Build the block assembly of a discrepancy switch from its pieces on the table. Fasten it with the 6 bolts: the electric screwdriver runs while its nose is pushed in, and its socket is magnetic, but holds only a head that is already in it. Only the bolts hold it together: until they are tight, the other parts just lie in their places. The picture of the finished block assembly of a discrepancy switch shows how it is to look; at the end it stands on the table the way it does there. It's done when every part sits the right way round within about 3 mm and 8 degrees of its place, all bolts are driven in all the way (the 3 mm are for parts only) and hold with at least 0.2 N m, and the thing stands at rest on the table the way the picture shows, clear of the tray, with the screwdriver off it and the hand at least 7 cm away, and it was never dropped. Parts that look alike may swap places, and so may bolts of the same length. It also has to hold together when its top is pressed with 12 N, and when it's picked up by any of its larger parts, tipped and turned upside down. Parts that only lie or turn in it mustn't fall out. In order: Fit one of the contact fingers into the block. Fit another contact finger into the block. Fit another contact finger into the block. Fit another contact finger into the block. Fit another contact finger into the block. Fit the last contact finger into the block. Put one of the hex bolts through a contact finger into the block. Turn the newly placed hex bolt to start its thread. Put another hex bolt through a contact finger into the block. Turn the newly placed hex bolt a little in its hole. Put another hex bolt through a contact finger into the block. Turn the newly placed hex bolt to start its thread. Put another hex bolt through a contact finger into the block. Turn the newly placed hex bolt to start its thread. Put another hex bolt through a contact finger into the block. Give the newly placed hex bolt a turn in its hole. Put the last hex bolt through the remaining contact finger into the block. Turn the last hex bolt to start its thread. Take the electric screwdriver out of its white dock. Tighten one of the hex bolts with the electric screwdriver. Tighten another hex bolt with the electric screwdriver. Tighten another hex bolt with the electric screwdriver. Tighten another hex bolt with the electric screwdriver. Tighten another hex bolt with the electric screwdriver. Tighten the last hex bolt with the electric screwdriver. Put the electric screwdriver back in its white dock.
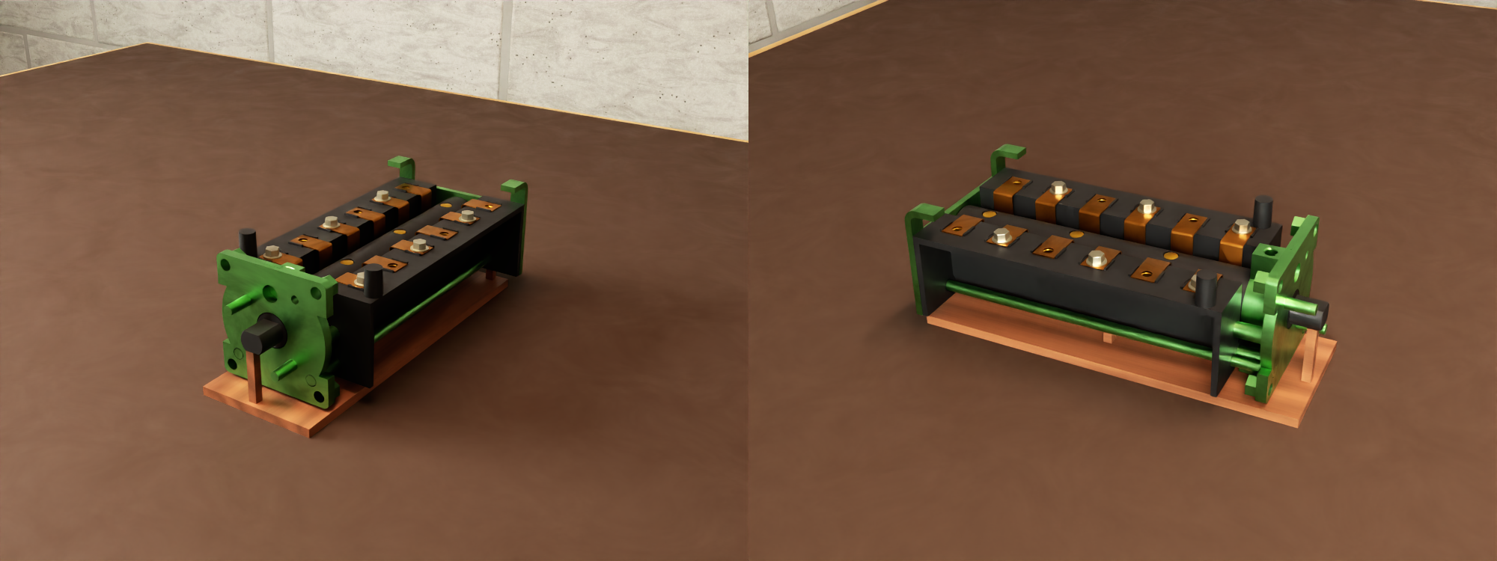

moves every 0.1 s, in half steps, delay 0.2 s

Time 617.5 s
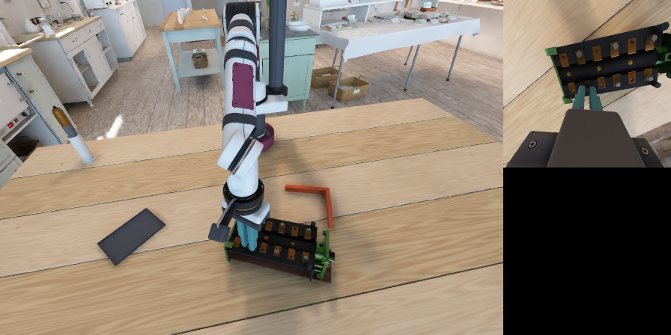C542 R495615316500600501586501450008

hold
hold
R500500500500518500500
R500502500500560500500
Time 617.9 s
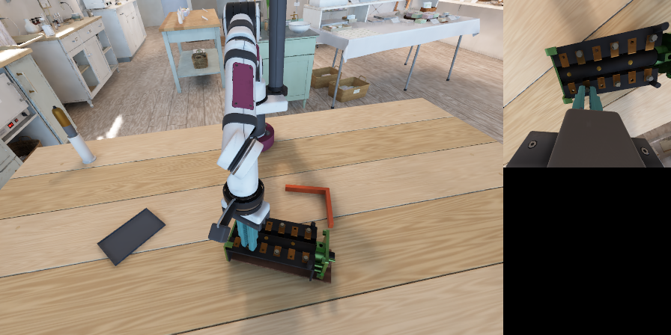C542 R495615316500600501586501450008

R500502500500596500500
R500502500500608500500
R500502500500610500500
R500502500500610500500
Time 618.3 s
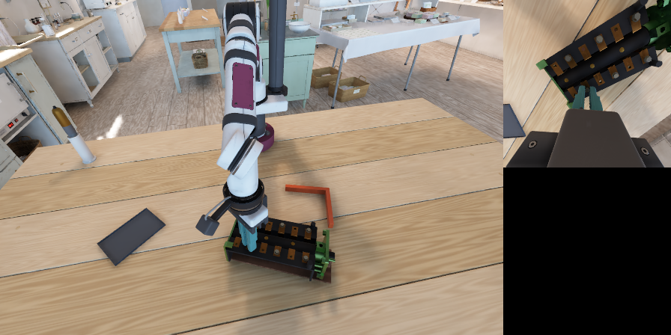C542 R495615317501600501550500413008

R500502500500608500500
R500502500500608500500
R500502500500610500500
R500502500500610500500
